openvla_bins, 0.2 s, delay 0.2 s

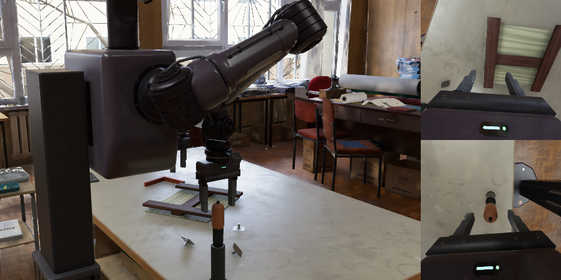R 21 170 1226, 1 98 21, -84 12 -54, 76. L -121 100 1729, -1 98 22, 43 -19 88, 68. Base. Camera 651, 0 -98 -21

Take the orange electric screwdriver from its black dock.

128 144 131 128 128 128 121 128 128 128 128 128 128 157 128 128 128
